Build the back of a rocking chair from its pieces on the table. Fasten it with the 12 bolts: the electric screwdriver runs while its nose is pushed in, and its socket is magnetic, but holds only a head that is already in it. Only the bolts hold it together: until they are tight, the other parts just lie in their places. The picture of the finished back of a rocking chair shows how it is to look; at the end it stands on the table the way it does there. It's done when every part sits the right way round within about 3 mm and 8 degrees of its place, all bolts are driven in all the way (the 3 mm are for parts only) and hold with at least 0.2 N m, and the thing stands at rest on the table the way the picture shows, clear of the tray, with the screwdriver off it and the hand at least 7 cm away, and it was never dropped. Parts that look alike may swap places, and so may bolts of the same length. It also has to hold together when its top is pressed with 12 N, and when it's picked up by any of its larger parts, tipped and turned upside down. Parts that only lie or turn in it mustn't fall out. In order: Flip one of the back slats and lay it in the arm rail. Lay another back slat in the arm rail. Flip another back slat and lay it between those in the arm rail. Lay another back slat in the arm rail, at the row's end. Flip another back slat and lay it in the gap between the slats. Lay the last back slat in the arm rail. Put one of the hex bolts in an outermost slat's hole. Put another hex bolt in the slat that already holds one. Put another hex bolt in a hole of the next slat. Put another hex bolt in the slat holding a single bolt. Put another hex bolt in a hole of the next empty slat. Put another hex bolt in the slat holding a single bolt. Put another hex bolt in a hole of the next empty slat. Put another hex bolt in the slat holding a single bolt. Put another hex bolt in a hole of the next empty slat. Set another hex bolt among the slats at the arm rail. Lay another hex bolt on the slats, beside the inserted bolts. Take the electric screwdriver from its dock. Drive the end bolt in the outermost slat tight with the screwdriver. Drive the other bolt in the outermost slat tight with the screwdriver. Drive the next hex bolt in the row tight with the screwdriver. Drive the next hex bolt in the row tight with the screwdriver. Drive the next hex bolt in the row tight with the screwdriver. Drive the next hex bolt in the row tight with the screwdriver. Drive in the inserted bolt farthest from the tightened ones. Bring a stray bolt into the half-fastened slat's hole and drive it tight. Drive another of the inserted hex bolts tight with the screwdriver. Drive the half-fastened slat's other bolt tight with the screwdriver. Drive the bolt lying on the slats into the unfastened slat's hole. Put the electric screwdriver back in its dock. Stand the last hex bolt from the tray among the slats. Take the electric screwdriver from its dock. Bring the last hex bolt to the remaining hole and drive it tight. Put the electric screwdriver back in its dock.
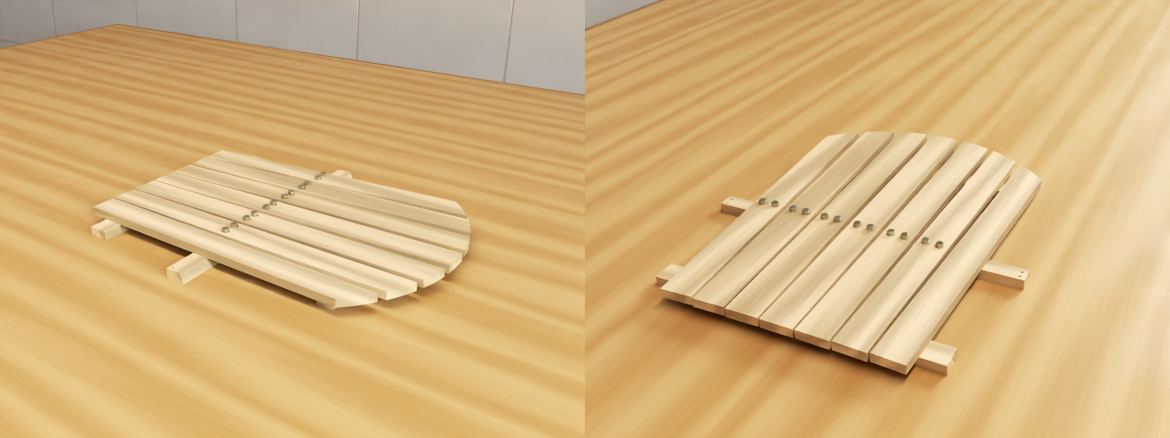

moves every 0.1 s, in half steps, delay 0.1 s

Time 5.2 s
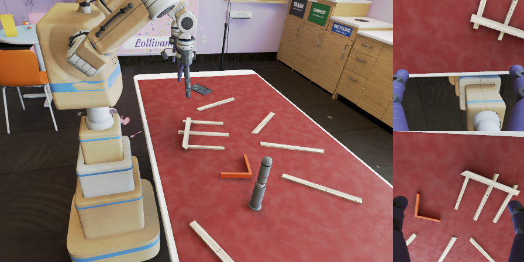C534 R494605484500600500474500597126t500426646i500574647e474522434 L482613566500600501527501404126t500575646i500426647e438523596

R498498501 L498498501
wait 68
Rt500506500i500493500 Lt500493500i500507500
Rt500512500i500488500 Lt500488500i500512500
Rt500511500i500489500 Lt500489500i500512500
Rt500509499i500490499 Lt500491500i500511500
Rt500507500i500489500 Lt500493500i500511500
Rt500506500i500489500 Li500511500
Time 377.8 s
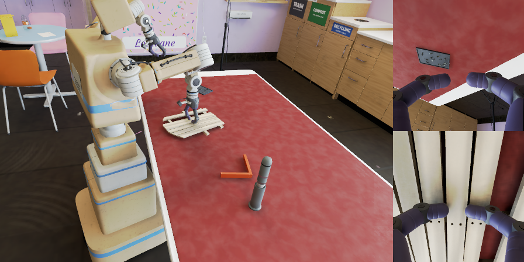C534 R504685549500600497448502585018t500480631i500515631e508583506 L454629639536591521419520555018t500517630i500483631e387564654

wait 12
R499500498
R499504498
hold
hold
hold
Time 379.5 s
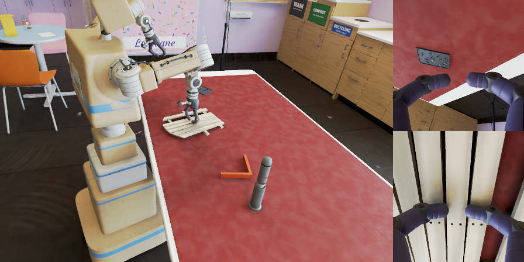C534 R504686549500600497448502585019t500480631i500515631e508584506 L454629639536591521419520555018t500517630i500483631e387564654

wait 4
Rt500506496i500492496
Rt500501499i500498499
Rt500498500i500501500
Rt500496500i500504500
Rt500495500i500505500
Rt500497500
Rt500499500i500504500
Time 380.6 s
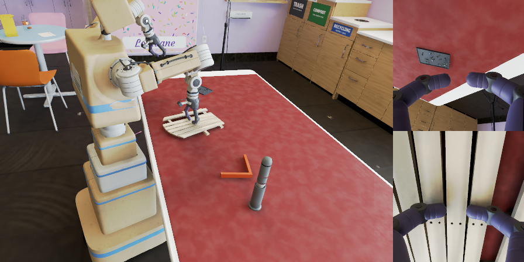C534 R504686549500600497448502585024t500477631i500518630e508584506 L454629639536591521419520555018t500517630i500483631e387564654

hold
Ri500502501
hold
R499492498t500495500i500508501
R499476498t500496500i500510501
R500458500i500507500
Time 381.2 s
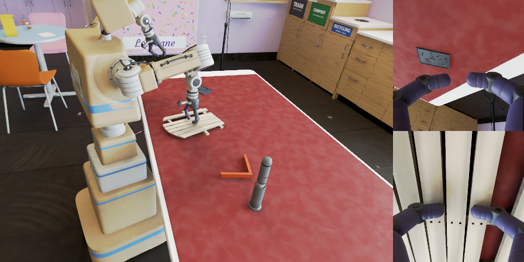C534 R504685549500600497448502585034t500474631i500524631e508584506 L454629639536591521419520555018t500517630i500483631e387564654

R500450500i500501499
R500456498
R499474498
Ri500499500
R499498498
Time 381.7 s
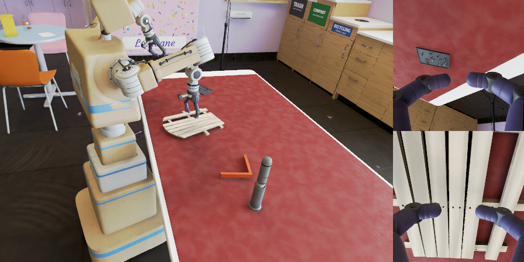C534 R504676550500600498448502585039t500472631i500527630e508577504 L454629639537591521419520555018t500517630i500483631e387564654

hold
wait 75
R499492498
R501468496
R501444496
R499430498 L499496496
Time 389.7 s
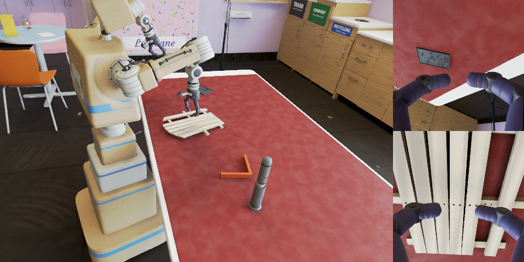C534 R505671550500600498448502585039t500472631i500527630e507576504 L454629639536591521419520555018t500517630i500483631e387564654

R499434498e485456492
R499454496
R499482496
hold
hold
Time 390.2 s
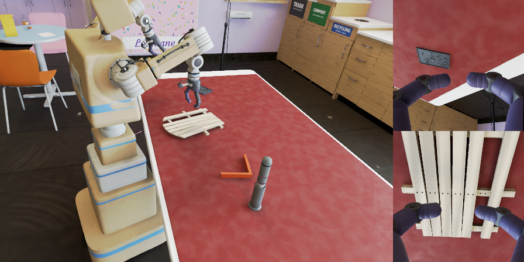C534 R504661550500600498448502585039t500472631i500527630e505567501 L454629639537591521419520555018t500517630i500483631e387564654

hold
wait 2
B497498501
B490490503
B480480507
L499492489 B470471510
